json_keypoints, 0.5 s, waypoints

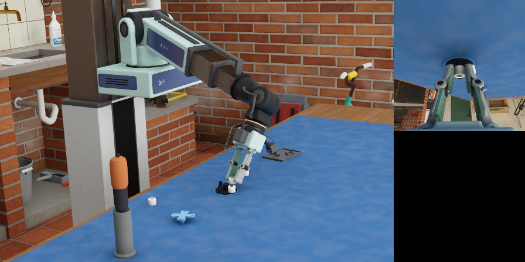R 573 -314 796, -16 -50 -85, 95 -32 1, 20. Base. Camera 1461 -1806 1379, -54 80 -25, 83 55 -4
{"arm": {"points": [591.5, -254.5, 897.8, 553.8, -308.2, 795.4, 591.4, -320.7, 795.7]}, "base": [0.0, 0.0, 0.000]}

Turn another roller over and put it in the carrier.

{"arm": {"points": [590.4, -252.7, 883.7, 546.0, -304.3, 781.3, 597.0, -321.2, 781.8]}}
